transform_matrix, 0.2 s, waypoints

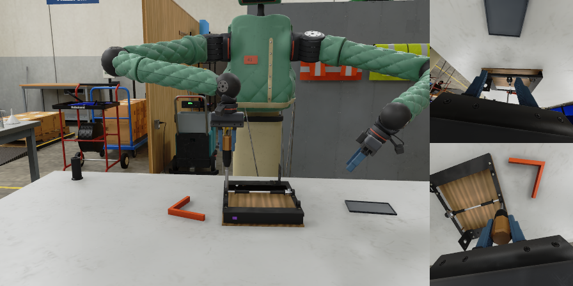R 708 -116 208, 3 0 -100, 0 -100 0, 30. L 702 300 154, -14 -55 -82, 96 -26 1, 60. Camera 1870 -38 475, -97 -10 -21, -10 99 0
right matrix: 1.000 -0.001 0.025 0.708 -0.001 -1.000 -0.004 -0.116 0.025 0.004 -1.000 0.208; gripper: 0.030
left matrix: 0.221 0.965 -0.145 0.702 0.792 -0.264 -0.550 0.300 -0.569 0.007 -0.822 0.154; gripper: 0.060

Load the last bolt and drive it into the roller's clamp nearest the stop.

right matrix: 1.000 -0.001 0.025 0.709 -0.001 -1.000 -0.004 -0.116 0.025 0.004 -1.000 0.205; gripper: 0.021
left matrix: 0.220 0.965 -0.145 0.702 0.793 -0.264 -0.550 0.300 -0.568 0.006 -0.823 0.154
